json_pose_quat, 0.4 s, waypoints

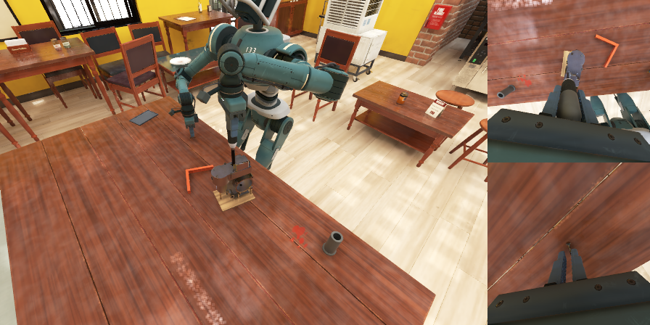R 363 -139 34, 0 0 -100, -47 -88 -1, 11. L 457 338 363, 2 0 -100, -34 -94 0, 30. Base. Camera 802 780 766, -48 -53 -70, -75 66 1
{"right": {"position": [0.363, -0.139, 0.034], "rotation": [0.003, -0.970, 0.244, -0.002], "gripper": 0.011}, "left": {"position": [0.457, 0.338, 0.363], "rotation": [0.001, -0.985, 0.170, -0.009], "gripper": 0.030}, "base": [0.000, 0.000, 0.000]}

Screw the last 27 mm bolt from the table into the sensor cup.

{"right": {"position": [0.361, -0.141, 0.009], "rotation": [0.000, -0.971, 0.239, 0.002]}, "left": {"position": [0.456, 0.338, 0.364], "rotation": [0.001, -0.985, 0.170, -0.010], "gripper": 0.000}}
